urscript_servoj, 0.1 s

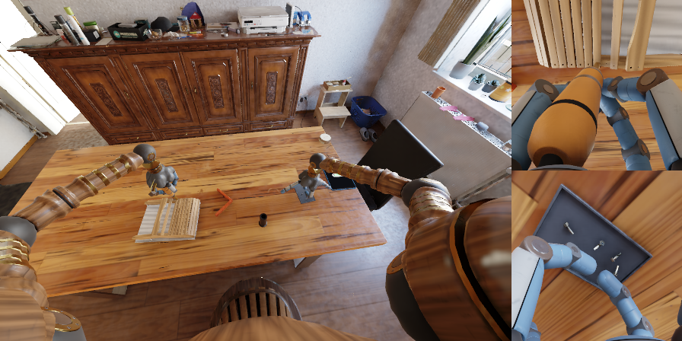R joints 60 63 -113 81 64 -65 -146, 642 -398 35, 0 0 -100, -100 4 0, 9, tips 0 -15 163, 146 0 158, 0 14 163, -146 0 158. L joints 59 67 -102 91 67 -78 -14, 678 364 169, 1 0 -100, -64 77 0, 6, tips 0 18 175, 9 -11 171, -6 -8 173, -8 6 172. Torso joints 512. Base. Camera 111 -12 989, 61 -9 -79, -14 -99 0
servoj([1.0532, 1.0916, -1.9727, 1.4060, 1.1180, -1.1324, -2.5454]) # right
rq_move(243) # right
set_thumb([0.000, -0.015, 0.163]) # right
set_index([0.146, 0.000, 0.158]) # right
set_middle([0.000, 0.014, 0.163]) # right
set_ring([-0.146, 0.000, 0.158]) # right
servoj([1.0315, 1.1777, -1.7860, 1.5816, 1.1618, -1.3672, -0.2442]) # left
rq_move(247) # left
set_thumb([0.000, 0.018, 0.175]) # left
set_index([0.009, -0.011, 0.171]) # left
set_middle([-0.006, -0.008, 0.173]) # left
set_ring([-0.008, 0.006, 0.172]) # left
set_torso([0.512])
set_base([0.000, 0.000, 0.0000])

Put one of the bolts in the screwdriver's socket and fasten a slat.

servoj([1.0290, 1.1754, -1.7909, 1.5755, 1.1606, -1.3677, -0.2464]) # left
rq_move(255) # left
set_thumb([0.000, 0.009, 0.170]) # left
set_index([0.001, 0.000, 0.166]) # left
set_middle([0.000, 0.003, 0.166]) # left
set_ring([0.002, 0.000, 0.166]) # left
set_base([0.000, 0.000, -0.0001])
